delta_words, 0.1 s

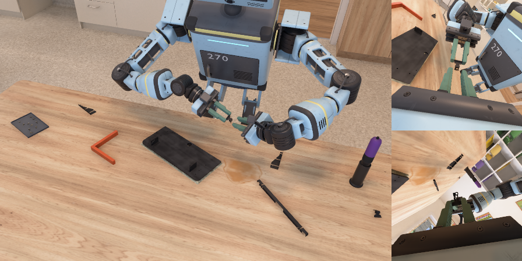R 123 780 1005, 80 31 -52, 61 -43 67, 22. L 167 776 962, -58 35 74, 60 -43 67, 20. Base. Camera 942, 1 65 76, 100 -1 0

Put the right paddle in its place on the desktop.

R left 7 up 4 tipaway 3 cw 1 close 9 L away 1 tipaway 0 B500500500
